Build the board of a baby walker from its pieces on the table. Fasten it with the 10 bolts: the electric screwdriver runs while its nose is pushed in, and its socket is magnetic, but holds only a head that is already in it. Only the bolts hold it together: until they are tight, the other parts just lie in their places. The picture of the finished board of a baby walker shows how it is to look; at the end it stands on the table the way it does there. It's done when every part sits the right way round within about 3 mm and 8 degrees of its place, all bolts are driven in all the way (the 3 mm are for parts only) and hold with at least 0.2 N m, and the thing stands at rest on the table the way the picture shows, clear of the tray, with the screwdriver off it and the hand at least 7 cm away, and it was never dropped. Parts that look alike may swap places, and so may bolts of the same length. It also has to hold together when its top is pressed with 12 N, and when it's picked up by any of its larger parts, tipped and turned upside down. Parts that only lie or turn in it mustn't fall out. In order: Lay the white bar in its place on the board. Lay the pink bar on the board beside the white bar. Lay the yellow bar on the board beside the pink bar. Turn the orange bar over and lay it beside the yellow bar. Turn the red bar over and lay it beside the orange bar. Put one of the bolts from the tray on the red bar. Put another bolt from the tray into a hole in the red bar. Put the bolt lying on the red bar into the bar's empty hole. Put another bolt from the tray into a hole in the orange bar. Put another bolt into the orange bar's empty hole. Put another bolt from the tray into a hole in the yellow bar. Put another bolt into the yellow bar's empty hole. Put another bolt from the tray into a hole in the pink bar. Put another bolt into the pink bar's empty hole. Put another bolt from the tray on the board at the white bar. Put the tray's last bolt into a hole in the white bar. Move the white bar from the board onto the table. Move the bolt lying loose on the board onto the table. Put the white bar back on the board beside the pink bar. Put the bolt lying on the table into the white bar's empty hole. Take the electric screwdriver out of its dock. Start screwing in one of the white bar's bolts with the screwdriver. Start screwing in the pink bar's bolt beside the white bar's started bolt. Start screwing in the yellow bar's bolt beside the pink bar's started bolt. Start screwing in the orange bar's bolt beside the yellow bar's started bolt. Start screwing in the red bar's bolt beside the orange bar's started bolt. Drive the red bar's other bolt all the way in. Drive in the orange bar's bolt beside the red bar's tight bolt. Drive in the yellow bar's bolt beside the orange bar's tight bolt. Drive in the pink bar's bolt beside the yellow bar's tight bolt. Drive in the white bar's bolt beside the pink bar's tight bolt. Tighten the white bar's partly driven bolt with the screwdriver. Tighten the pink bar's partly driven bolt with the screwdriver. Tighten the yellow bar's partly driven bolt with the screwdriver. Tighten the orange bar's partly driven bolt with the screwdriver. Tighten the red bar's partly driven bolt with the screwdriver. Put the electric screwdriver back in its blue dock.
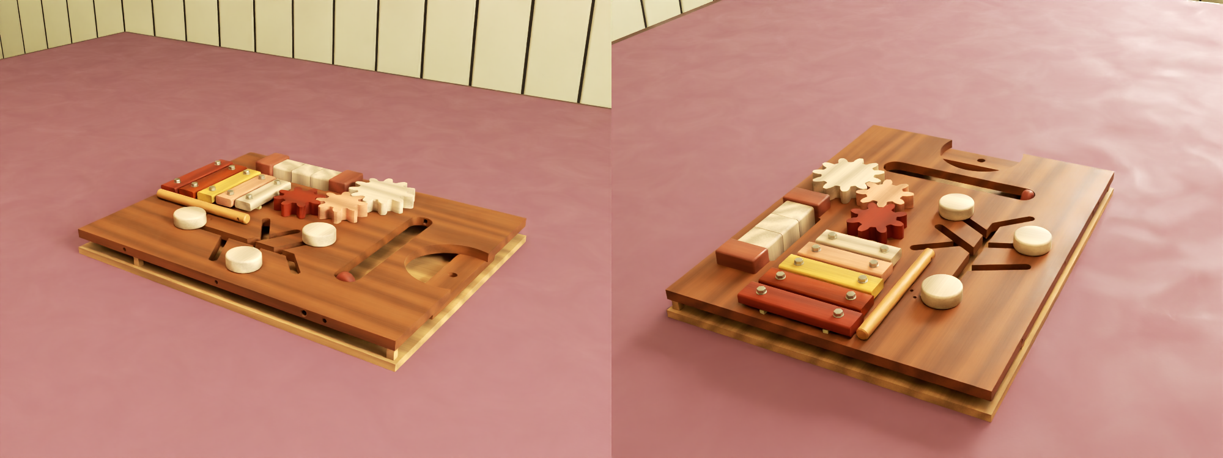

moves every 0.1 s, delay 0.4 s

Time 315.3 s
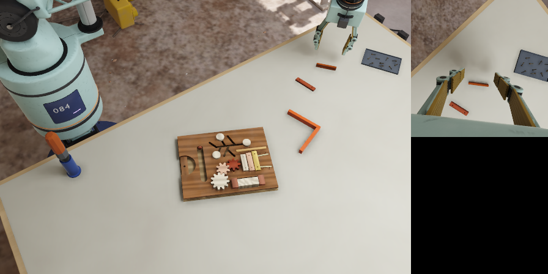C556 R623754533503599511596500471095e512625505

R498515493488500503500
R499514496
R500513498
R499507499498500500500
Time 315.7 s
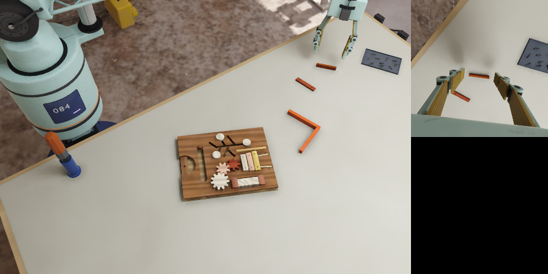C556 R622756529496599487596500471095e514641514

hold
R500499501
hold
hold
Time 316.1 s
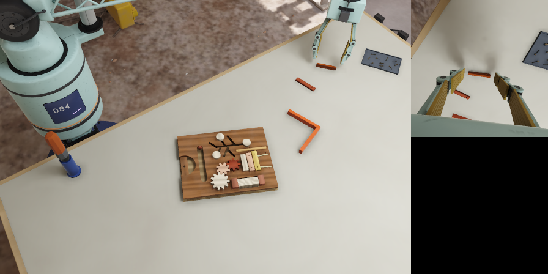C556 R622762527494597477596500471095e515655518

hold
hold
hold
hold
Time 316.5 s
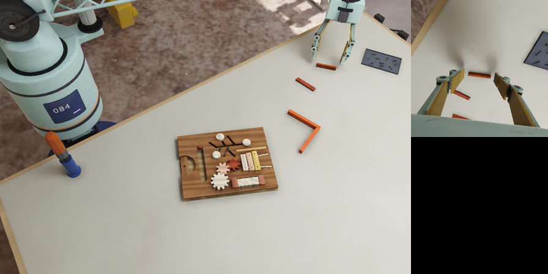C556 R621762528494597476596499471095e515655519

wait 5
R500501500
R500503500
R500506500
R500507499
R500507499
R500507499
R500506500
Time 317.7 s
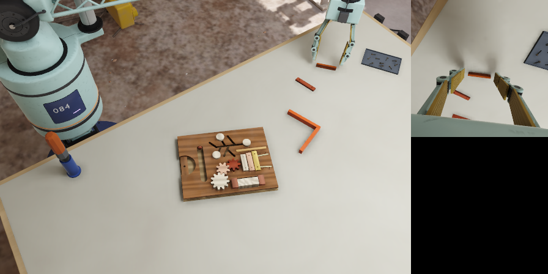C556 R621763528494597476596499471095e515656519

R500505500
R500503500
R500503500
hold
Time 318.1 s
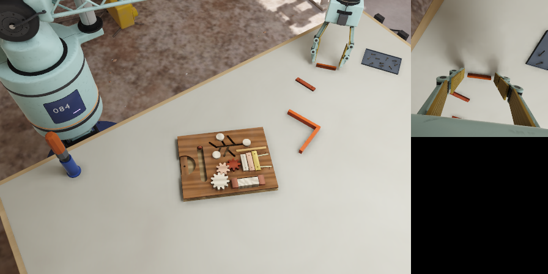C556 R621766527494597476596499471095e515658519

R500500500500500500460
R500500500500500500460
R500500500500500500460
R500500500500500500460
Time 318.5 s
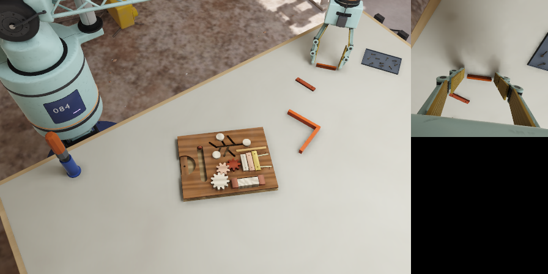C556 R621767527494597476596499471095e515659519

R500500500500500500490
R500500500500500500490
R500500500500500500490
hold
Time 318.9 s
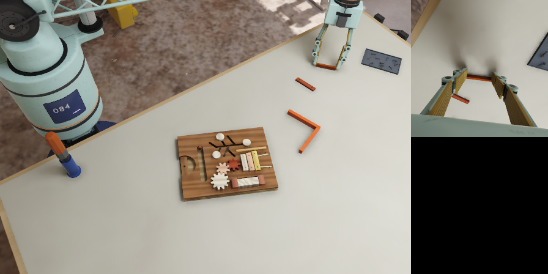C556 R621767527494597476596499471078e515659519

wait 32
R500497500
R499489500
R499482497501501499500
R499481492503502496500
R498484487505503494500
R497487485507505491500
